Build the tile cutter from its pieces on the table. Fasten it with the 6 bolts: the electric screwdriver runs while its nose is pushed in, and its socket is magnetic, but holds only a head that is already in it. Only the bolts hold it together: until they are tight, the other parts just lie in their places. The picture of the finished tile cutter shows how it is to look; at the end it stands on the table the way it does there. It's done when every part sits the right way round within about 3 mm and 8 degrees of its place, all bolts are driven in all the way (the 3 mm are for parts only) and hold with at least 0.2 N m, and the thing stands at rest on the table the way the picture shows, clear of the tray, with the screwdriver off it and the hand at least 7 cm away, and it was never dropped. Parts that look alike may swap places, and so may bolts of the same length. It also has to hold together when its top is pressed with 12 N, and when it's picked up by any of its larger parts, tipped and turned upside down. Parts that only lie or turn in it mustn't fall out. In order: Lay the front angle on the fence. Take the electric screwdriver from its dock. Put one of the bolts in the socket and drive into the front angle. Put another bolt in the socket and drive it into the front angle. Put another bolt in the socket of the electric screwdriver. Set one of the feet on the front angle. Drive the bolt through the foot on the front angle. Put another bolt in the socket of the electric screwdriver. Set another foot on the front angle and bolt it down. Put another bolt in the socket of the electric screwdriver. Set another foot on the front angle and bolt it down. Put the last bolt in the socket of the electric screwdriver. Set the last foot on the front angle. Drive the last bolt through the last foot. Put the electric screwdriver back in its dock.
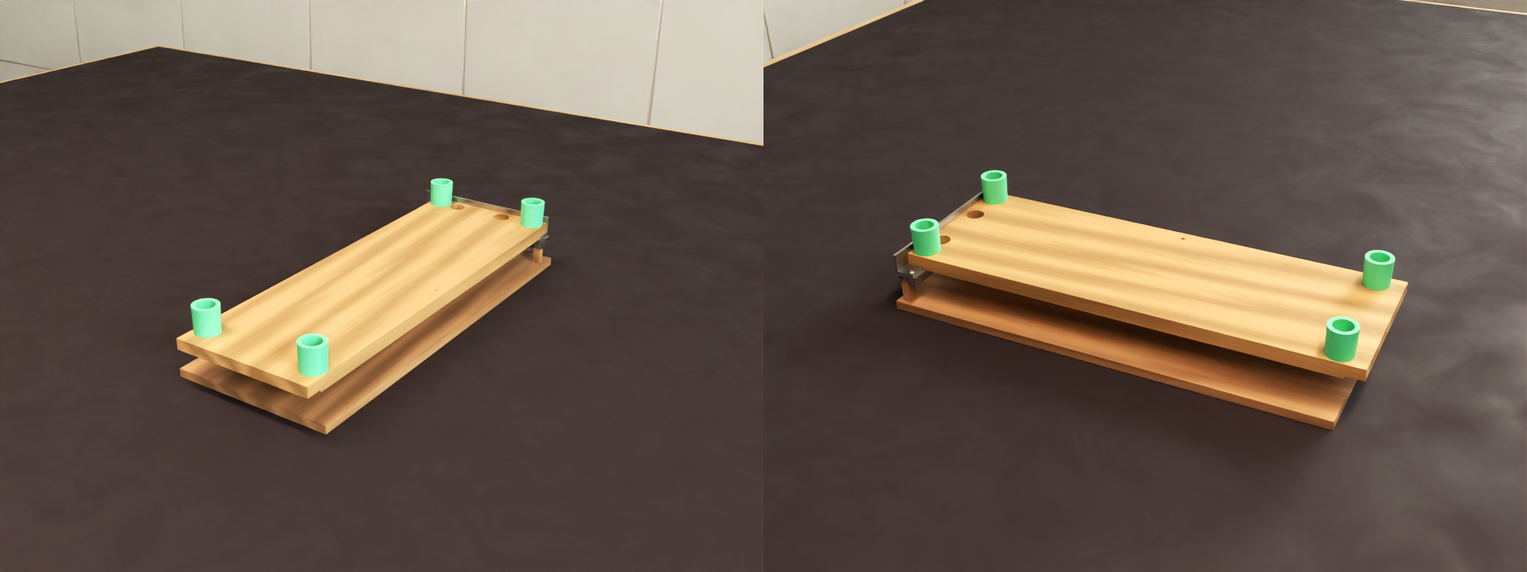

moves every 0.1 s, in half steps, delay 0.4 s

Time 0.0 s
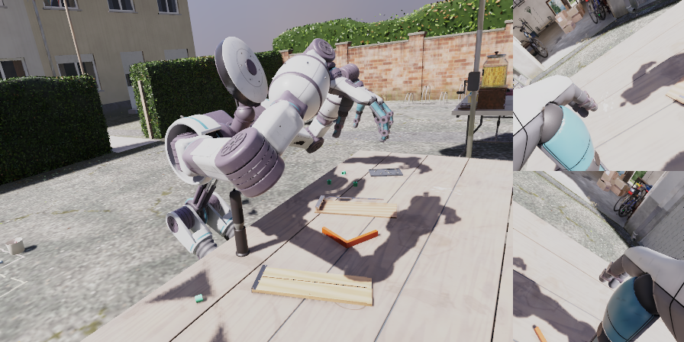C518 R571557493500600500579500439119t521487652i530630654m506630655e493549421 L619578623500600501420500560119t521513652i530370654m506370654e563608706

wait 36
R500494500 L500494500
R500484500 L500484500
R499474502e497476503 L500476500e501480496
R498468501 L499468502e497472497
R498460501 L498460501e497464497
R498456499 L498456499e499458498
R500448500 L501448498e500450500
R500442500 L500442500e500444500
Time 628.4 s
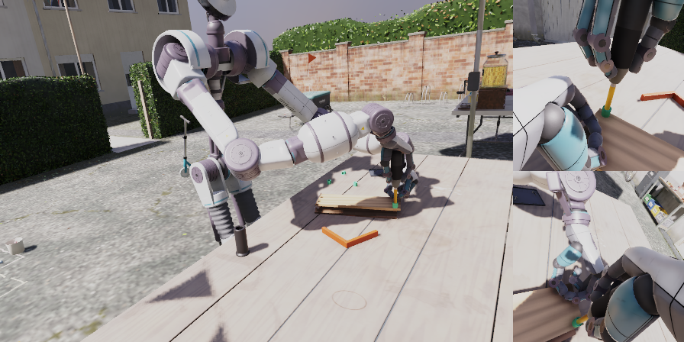C518 R613609533493600496592508538024t523536652i533579653m508582653e483573512 L615635549441577476462500592000t524450632i528433635m509445581e571580675

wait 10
R499518498
R499516498 L502504501
R499512498 L502508501
R499508498 L502510501
R499506498 L502508499
R499502498 L501508498
R498502499 L498510499
R499502498 L498514501
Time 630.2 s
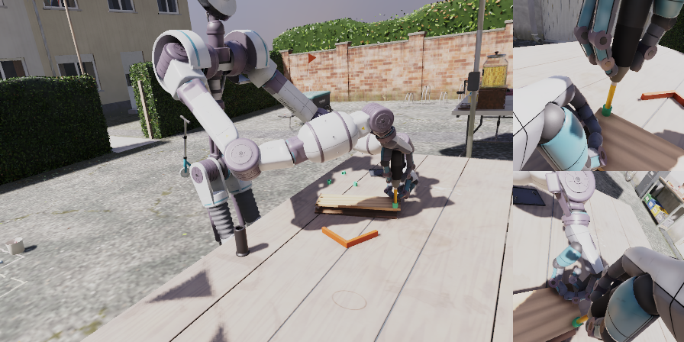C518 R612609533493600496592508538024t523536652i533579653m508582653e483573512 L615636549441577476462500592000t524450632i528433635m509445581e571580675

R499500498 L500514500
R499496498 L498514499
R500492500 L498514499t499498500
R500486500i499489497
R500478500
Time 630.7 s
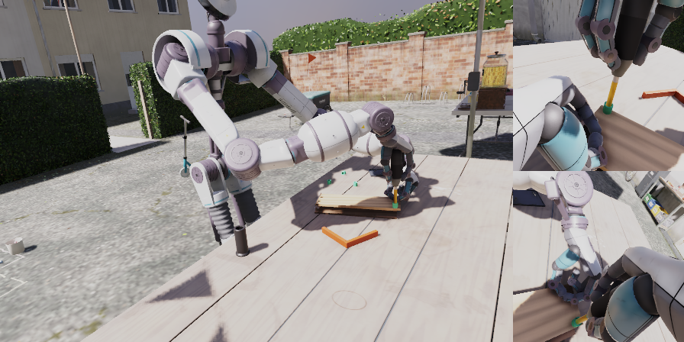C518 R612608533492600496592509538024t523536652i533580653m508582653e483573512 L616637549441577476462500592000t525450632i528433635m509445581e571581674

R500478500
R502484501499500502500i498490497 L499502502
R502492501 L505484505500502500500
Rt502527491 L512468516501510498500t499499500m500500501
L515460529500522494500t500499500i500500499m500501505
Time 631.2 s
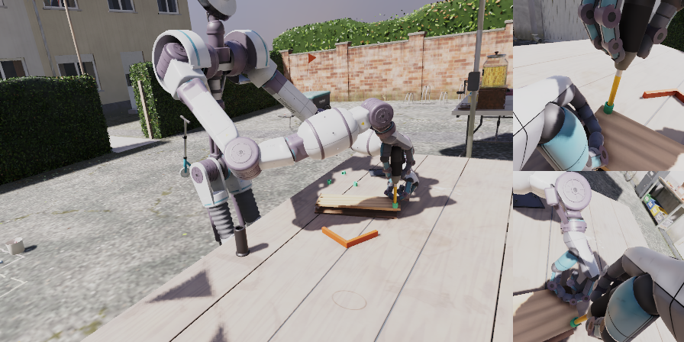C518 R612604533492600496592509538024t523536652i534580653m508583653e483572511 L616638549442577476462500592000t526450632i528434634m509445581e571581674

L511468542500530492500t500504501i500496501
R498502501 L508474548500536492500t500502501i500498501m500500510
L508478548502538492500t500505501i500496501
L510480546503538490500t500501500i500499500
L510484546501538490500t500504500i499496500m500500502
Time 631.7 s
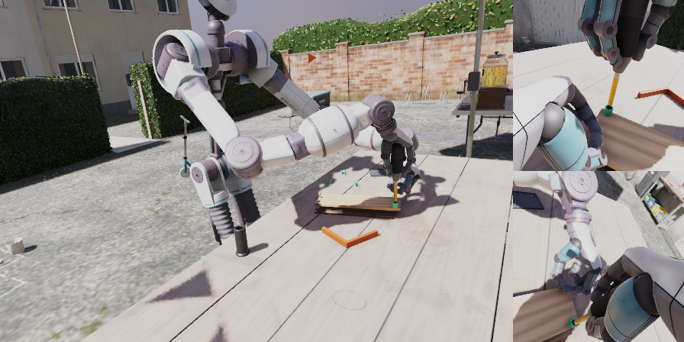C518 R612602533492600495592509538024t523536652i534580653m508583653e484571511 L618631553442579482472501596000t524450633i528433635m509446584e574578675

L510484548500540492500t499500500i499500500
L510486548500540492500t500503500i499497500
L510490548498538491500
L509496550498538491500t500503500
L507498550498538493500
